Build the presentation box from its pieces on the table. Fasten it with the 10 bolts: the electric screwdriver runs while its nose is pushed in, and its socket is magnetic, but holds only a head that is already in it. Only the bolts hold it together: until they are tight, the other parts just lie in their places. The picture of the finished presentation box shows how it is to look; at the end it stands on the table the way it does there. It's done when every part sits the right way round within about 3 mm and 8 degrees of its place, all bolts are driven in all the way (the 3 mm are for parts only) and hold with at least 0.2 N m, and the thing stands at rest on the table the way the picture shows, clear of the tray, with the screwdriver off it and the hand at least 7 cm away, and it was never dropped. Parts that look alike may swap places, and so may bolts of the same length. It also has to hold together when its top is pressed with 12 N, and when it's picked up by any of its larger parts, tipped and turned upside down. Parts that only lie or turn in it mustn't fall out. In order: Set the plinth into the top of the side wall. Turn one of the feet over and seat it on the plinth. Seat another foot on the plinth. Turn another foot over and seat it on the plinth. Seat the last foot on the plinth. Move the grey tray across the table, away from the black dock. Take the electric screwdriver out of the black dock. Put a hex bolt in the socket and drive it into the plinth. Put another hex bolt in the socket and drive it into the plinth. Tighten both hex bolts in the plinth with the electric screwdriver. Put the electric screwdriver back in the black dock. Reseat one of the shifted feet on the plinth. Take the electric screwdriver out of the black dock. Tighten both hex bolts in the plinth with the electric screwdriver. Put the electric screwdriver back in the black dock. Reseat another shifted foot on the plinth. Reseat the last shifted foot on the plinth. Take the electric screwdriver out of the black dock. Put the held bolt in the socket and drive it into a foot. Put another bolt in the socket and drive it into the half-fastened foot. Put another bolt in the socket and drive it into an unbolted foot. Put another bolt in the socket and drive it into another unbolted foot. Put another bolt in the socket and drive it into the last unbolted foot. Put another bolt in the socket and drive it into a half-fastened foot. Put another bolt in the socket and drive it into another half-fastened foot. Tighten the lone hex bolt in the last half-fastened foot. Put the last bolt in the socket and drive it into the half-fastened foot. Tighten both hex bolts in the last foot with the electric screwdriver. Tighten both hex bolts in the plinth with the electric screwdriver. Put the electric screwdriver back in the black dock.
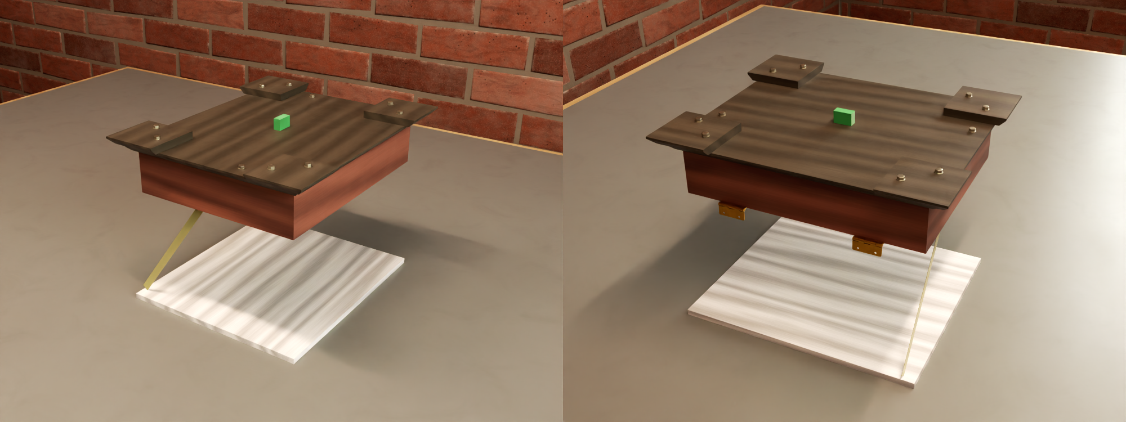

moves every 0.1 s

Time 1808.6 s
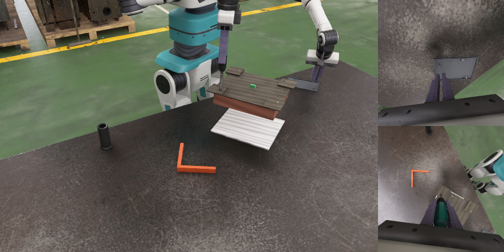C537 R528625509497600501515500599027e457573504 L650694600510593536404499528008e627602643

R499506500
R499504500
R499500500
R499499500
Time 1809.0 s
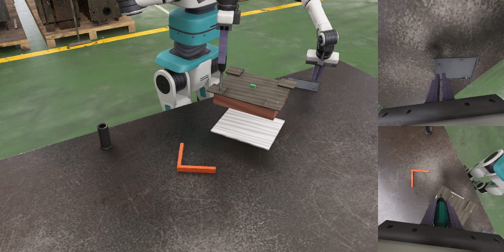C537 R528625509497600500515500599027e456573504 L650694600510593536404499528008e627602643

hold
L500500500
hold
hold
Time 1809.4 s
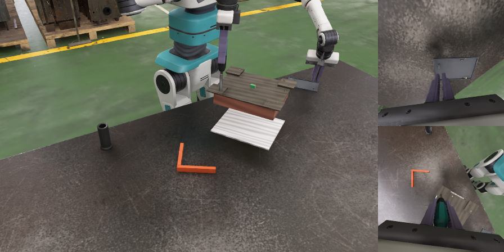C537 R528625509498600500515500599027e456573504 L650695600510593536404499528008e627602643

hold
hold
R500500500500507500500
R500500501500527500500
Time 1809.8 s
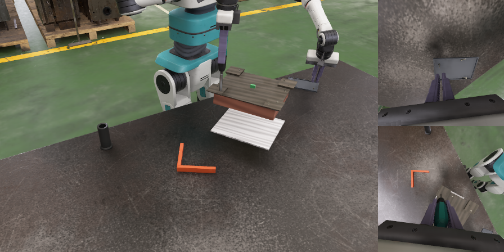C537 R528625509498600501519500598027e456573504 L650695600510593536404499528008e627602643

R500499501500545500500
R500500501500551500500e498496501
R500500500500553500500
R501499500500553500500
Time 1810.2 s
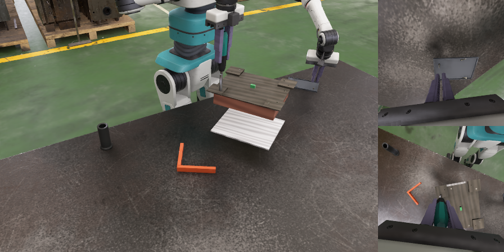C537 R528625509499600502580500560027e455572504 L650694600510593536404499528008e627601643

R501499500500553500500
R501499501500553500500e497496501
R500499501500553500500
R500499501500552500500
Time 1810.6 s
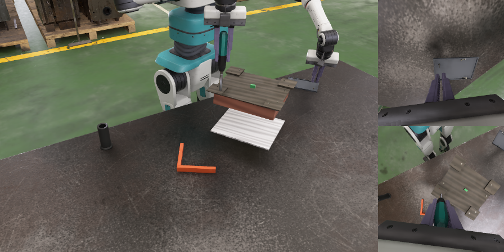C537 R529625509501600502598500483027e454571505 L650695600510593536404499528008e627601643

R501499500500552500500e498496501
R501499500500553500500
R501499499500553500500
R501499499500553500500
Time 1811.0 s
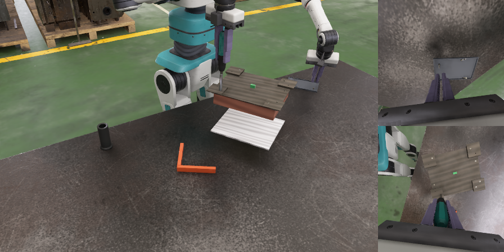C537 R529625509502600501556500417027e453570505 L650695600510593536404499528008e627601643

R501499499500553500500e499495501
R501499499500552500500
R500499500500552500500
R500499500500553500500
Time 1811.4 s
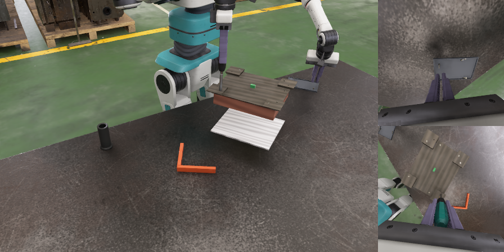C537 R529625508502600499479500402027e453569505 L650695600510593536404499528008e627601643

R500499499500553500500e500495501
R500499499500553500500
R500499499499546500500
R499500500499526500500
